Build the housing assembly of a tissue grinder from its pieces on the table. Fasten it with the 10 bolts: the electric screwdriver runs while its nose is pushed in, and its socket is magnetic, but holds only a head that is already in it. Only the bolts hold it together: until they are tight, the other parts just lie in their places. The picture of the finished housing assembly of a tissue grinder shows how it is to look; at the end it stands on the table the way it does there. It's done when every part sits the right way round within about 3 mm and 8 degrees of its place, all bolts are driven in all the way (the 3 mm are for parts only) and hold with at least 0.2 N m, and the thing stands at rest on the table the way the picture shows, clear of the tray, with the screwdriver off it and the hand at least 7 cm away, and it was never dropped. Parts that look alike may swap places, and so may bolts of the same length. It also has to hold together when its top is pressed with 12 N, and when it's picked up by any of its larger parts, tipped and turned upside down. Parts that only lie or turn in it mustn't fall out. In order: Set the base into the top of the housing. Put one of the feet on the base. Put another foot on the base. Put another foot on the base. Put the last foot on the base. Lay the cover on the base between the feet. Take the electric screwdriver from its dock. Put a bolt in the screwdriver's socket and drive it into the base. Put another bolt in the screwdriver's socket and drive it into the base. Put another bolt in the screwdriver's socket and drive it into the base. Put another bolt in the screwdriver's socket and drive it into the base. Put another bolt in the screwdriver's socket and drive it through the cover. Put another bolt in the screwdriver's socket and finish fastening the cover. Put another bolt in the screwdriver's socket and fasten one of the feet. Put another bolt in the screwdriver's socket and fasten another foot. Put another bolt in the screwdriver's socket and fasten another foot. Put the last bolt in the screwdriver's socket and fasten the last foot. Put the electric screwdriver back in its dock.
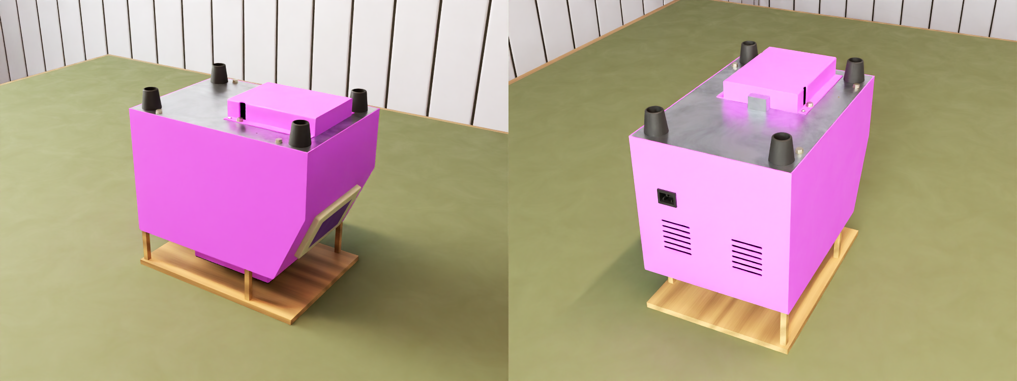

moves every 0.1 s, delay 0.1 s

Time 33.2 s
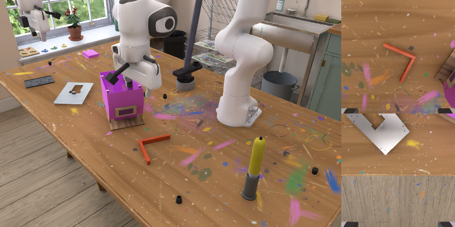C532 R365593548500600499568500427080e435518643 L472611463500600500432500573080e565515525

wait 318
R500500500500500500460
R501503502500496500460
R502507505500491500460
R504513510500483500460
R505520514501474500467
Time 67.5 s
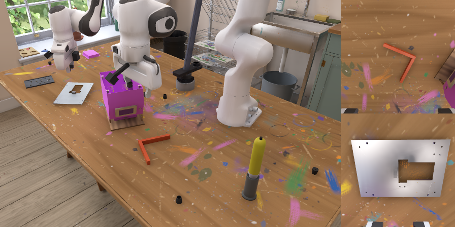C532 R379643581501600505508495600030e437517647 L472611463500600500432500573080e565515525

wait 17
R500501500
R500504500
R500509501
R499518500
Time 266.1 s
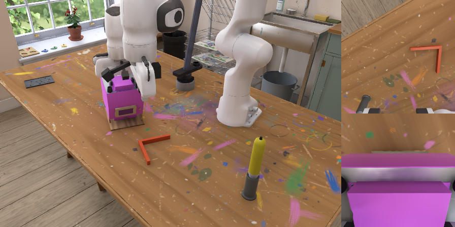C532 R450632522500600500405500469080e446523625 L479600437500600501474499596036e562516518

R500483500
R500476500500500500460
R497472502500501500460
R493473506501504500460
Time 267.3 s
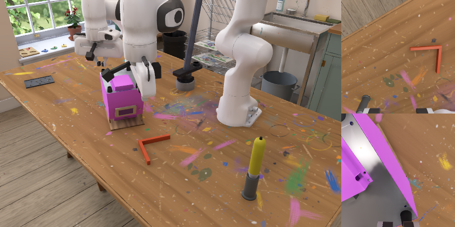C532 R425620540500600500403500524010e446516645 L479600437500600501474499596036e562516518

R454508530500528500500
R455511529500528500500
R456514529500527501500
R457518529500526501500
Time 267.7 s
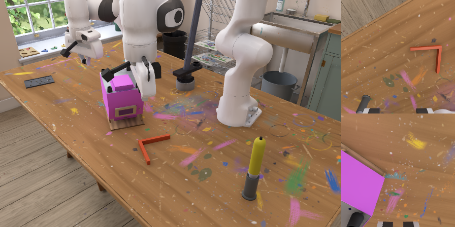C532 R405623553501600500422501562010e444516650 L479600437500600501474499596036e562516518

R457520528500526500500
R456521529501526500500
R455520529500527501500
R455521529500527501500 L500500500500500500516
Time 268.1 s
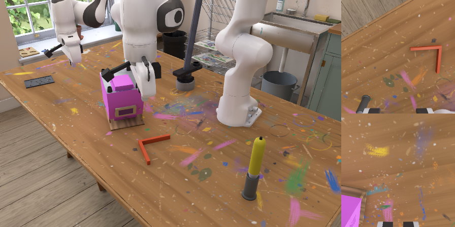C532 R387632565501600500452500588010e440516648 L479600437500600500474499596036e562516518

R456522529500526500500 L504501499500499500500
R457523529500526500500 L509503497500498500500
R458522530500526501500 L520505495500495500500
R458521530500526501500 L532507493500491500500
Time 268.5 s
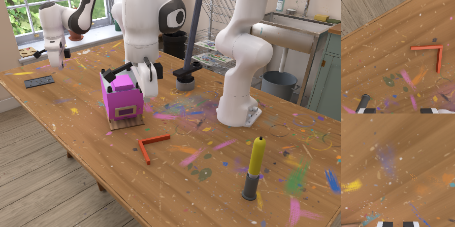C532 R368641578501600500491500600010e433518644 L480601437500600500472500596051e563516518

R458520529500526501500 L543508490500488500500
R457519528500526501500 L549507488500487500500
R456520527500527501500 L552506487500486500500
R454521527500527500500 L553505486500485500500e521500507
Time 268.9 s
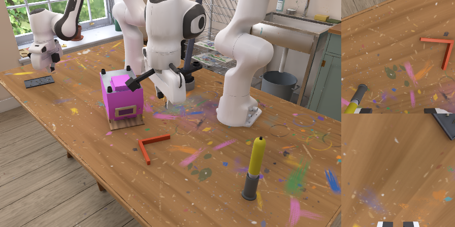C532 R350650591501600499530500595010e423522639 L497604433500600500457500590052e570515521

R455523527500526500500 L553507487500485500500
R457524527500526501500 L554509487500486500500
R459524527500526501500 L554509487500486499500
R458523527500526501500 L555507486500485499500
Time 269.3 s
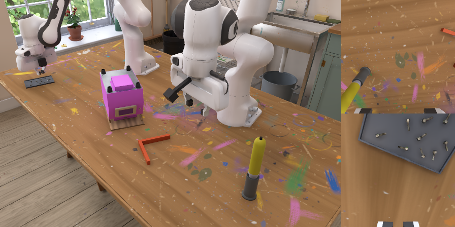C532 R330659603501600499566500575010e411530633 L520607427499600500438499579052e578515524

R459520526500526501500 L554506485500485500500
R464519524500524500500e477523491 L553507483500486500500
R471514519500519501500 L552508484500486499500
R479510513500514501500 L550507487500487499500
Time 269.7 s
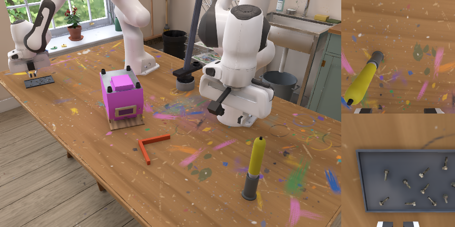C532 R314668615501600499589500545010e399540629 L543610420499600500423499563052e581515525

R487505506500508501500 L541505490500489500500
R495503502 L528505492500492500500
L515503495500495499500
L506501498
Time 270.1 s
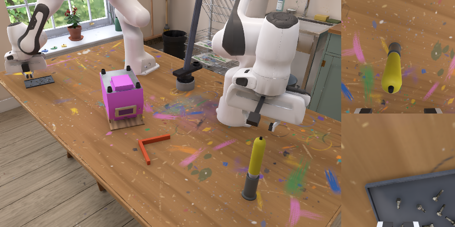C532 R307672619500600499595500532010e395544628 L561613415499600501413499550052e581516524

hold
hold
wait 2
L500500500
hold
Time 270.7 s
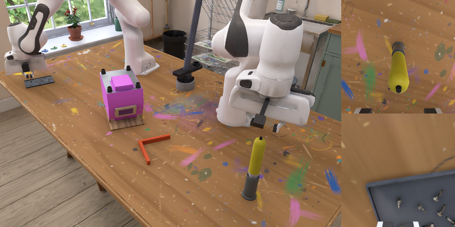C532 R308671619500600499595500532010e395544628 L562613414500600500412500548052e580516523

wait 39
R501504499 L499502500
R501510498500501500500 L499506500
R501514498 L500512501
R500514498500501500500 L501517502
